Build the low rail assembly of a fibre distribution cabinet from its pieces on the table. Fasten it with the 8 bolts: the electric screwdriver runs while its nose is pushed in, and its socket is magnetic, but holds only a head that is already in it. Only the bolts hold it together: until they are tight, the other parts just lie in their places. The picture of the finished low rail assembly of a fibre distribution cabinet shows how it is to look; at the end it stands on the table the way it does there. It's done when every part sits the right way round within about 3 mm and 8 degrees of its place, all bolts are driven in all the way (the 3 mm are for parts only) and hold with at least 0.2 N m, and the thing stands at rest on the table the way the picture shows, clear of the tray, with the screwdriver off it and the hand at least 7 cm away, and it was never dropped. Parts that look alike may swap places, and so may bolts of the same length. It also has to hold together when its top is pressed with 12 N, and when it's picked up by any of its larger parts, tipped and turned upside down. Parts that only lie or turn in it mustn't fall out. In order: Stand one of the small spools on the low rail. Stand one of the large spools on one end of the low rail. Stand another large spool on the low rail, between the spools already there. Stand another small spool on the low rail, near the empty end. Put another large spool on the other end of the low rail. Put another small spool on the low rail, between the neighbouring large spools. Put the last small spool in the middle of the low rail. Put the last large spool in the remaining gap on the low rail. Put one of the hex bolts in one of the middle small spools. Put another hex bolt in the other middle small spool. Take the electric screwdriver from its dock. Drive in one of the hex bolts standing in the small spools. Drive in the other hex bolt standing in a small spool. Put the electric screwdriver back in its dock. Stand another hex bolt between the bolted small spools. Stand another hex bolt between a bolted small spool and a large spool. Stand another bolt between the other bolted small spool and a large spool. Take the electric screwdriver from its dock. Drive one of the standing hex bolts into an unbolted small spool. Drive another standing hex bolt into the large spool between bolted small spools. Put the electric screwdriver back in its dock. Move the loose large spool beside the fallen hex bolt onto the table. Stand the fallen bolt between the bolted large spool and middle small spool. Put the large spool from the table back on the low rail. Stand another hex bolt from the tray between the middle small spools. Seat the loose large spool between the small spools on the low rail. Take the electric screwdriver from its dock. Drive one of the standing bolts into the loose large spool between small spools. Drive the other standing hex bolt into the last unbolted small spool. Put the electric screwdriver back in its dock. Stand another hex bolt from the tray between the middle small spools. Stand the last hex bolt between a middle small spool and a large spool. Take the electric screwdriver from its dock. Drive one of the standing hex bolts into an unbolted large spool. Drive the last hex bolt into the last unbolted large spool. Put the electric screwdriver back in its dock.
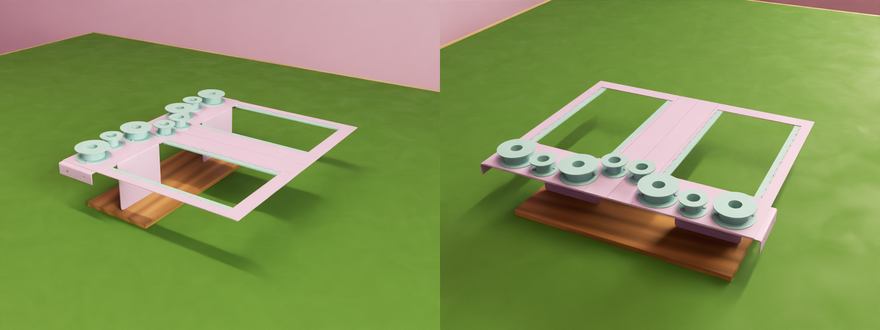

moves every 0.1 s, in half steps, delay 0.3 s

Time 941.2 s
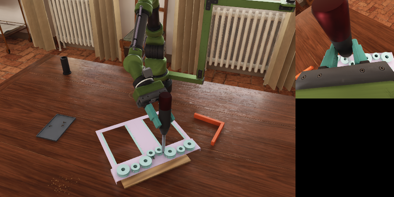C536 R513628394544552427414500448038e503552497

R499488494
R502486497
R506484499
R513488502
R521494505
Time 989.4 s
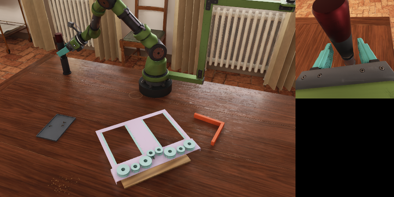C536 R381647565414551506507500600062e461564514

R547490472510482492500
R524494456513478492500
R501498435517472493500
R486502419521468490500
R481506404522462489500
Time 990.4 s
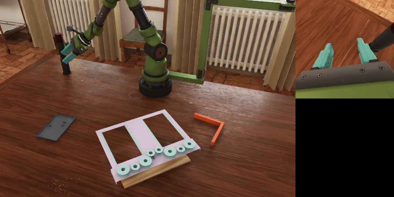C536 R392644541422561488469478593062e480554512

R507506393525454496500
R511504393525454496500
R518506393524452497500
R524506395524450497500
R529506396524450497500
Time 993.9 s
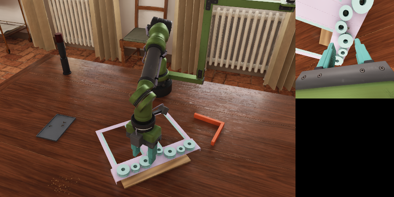C536 R497656385499600500585500447049e511579460

hold
hold
hold
hold
hold
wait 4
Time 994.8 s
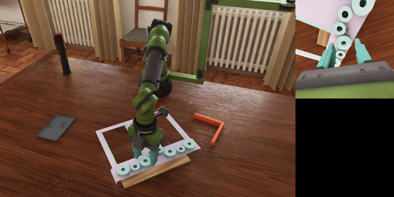C536 R497657385499600500586501450049e511580459

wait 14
R500502500
R499508502
R500514503
R500518503
R499518502
R499516502
R499510502
R500504500
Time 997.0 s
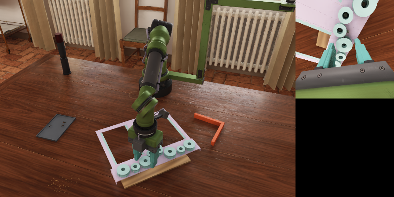C536 R497660385499600500586501450049e511580459

R500502500
R500500500500500500497
R500500500
hold
hold
R500500500500500500497
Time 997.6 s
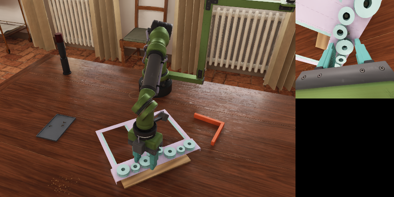C536 R497662386499600500586501450049e511581458

hold
R500500500500500500497
hold
R500500500500500500497
hold
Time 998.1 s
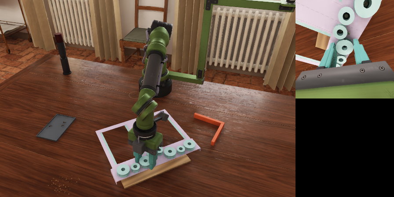C536 R497662386499600500586501450043e511581458

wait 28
R500492500
R500474500
R495464504
R485468514
R472478529
R458490546500498500500
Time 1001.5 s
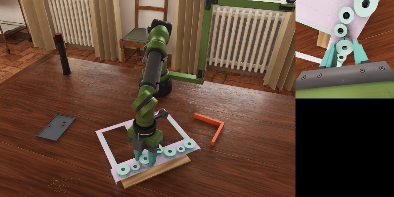C536 R497659386499600500586501450040e511580459

R446498560
R438502569500498500500
R430504573500498500500
R429502575501496498500
R430500576
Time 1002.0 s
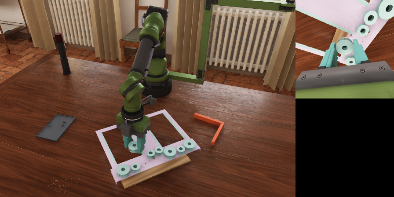C536 R486655397499600499587500451040e508571466

R430498576502498501500
R431498574
R434498574502498501500
R436502570
R443512565500498500500
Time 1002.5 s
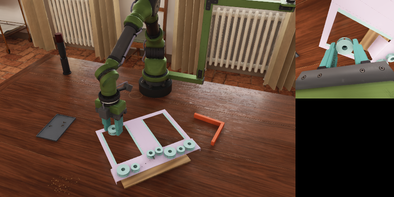C536 R469655416500600500588500453040e500562478

R447526558500498500500
R449540555502498501500
R453554553502498501500
R458566546500498500500
R465566539500498500500
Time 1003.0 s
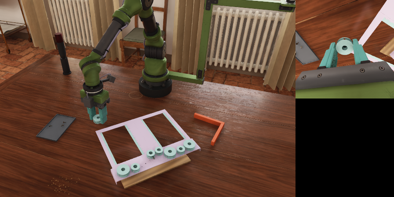C536 R450659436499600500589501455040e494559485

R475556532
R484544523
R492528511499498502500
R498518503e498508489
R499510502
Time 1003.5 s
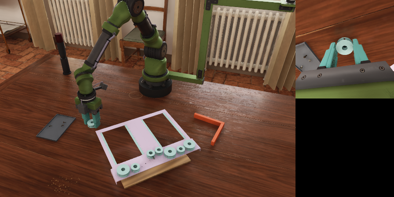C536 R441675447500600500590501456040e485563482

R500504500
R500502500
R500502500500500500513
R500502500
hold
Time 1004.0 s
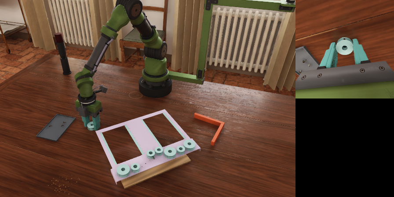C536 R440679449499600500590501457040e484565480

hold
hold
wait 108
R501490498500504500500
R504472498500512500500
R510454490500524500500
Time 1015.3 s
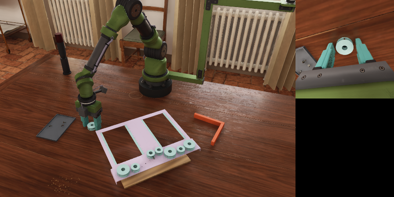C536 R440679448499600500590501457053e483565480

R520440478501540498500
R531434466501550498497
R538434456502556501500
R546444452502556501500
R552456446500556500500
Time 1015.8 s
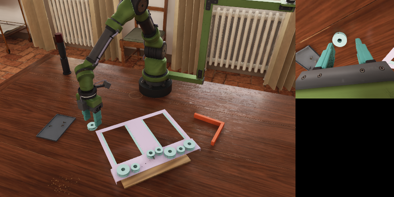C536 R443668445499600500577501437053e489561482

R560468442500556500497
R567482439501558498500
R568492438500560500497
R567498439500560500500
R568500440500560500497
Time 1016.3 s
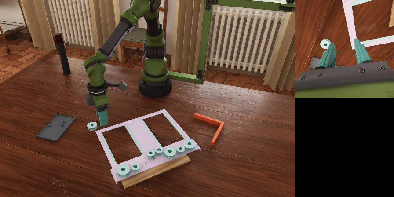C536 R458655430499600501534502406047e501559482

R570502439502560501500
R569502436500560503497
R567500435499558502500
R565498438499560502497
R567498439499560502500
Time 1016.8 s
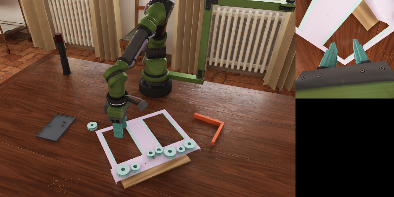C536 R477655413499600503477503403038e512565474

R565496438499558502497
R562494439499558502500
R556500444499554502497
R546512454499544502500
R532520468500532500497
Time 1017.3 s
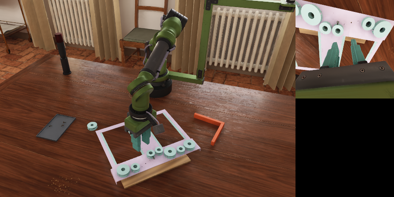C536 R495654396498600503428501431032e523575465

R516522484500520500500
R503516495500510500497
hold
R498502499499500502497
R500500500
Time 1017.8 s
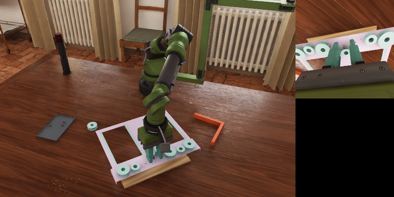C536 R504657387498600504410500457026e527586458

R500500500500500500500
hold
hold
hold
hold
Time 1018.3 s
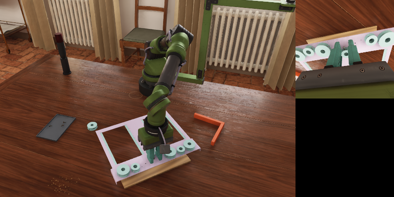C536 R504658387497600504409499458020e527586458

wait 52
R500500500500500500497
R502500501
R502502501500502500500
R502504501500504500497
R503506502500504500500
R503508502500504500497
R502508501500504500500
R502508501500504500500
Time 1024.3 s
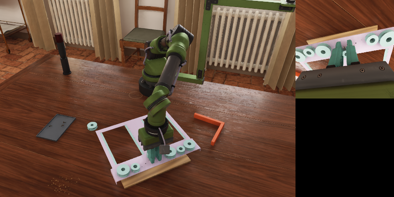C536 R505659387498600504409499460014e528586458

R503508500
R501508498
R500508500
R499506502500500500503
R500504500
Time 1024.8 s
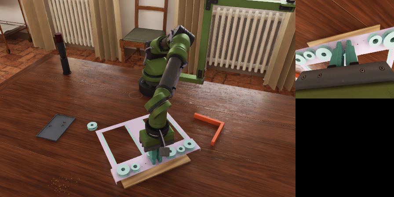C536 R506661387498600504407499462011e528587458

R500504500e506506499
R500502500
R500500500500500500497
hold
hold
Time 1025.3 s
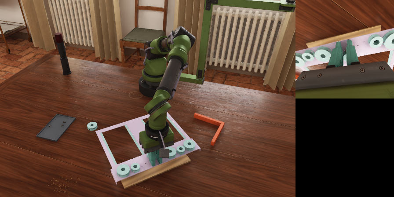C536 R505663387498600504407499462014e529588457

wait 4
R500500500500500500503
hold
hold
hold
R500500500500500500497
hold
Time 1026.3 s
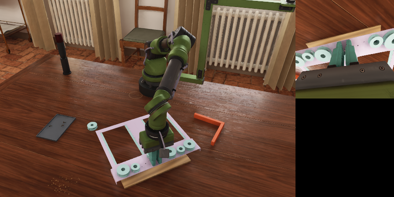C536 R505662387498600504407499462013e529588457

hold
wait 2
R500500500500500500497
hold
R500500500500500500497
hold
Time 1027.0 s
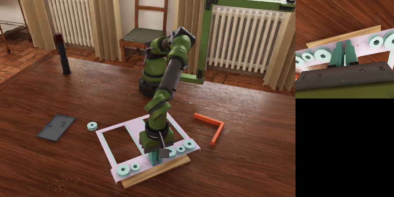C536 R505663387498600504407499462007e529588457

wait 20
R501498498
R501496498
R502496497
hold
R502498494
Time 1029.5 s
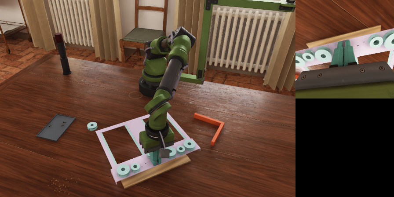C536 R505662387498600504407499462006e529588457

R503498492
R503500492
R505498493
R503496495
R502492497500498500500
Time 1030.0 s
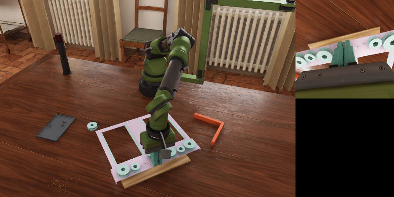C536 R506661385498600504407499462006e529589457

R498484499500492503500
R498480499502480504500
R498484499506464509500
R497488500508452513500
R496490502512446514500
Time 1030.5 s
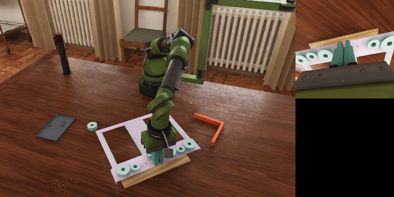C536 R506659384496600504409498458006e528589456

R496490502514442515500
R499492504515442513500
R501492506516444511500
R501492506519446511500
R501492506521446512500
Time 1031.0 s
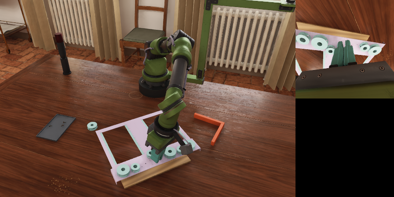C536 R506656385483598509436495423006e528590456

R501494508524446512500
R501494508525446510507
R503494507526446508500
R504496505528448509500
R504496505529450511500
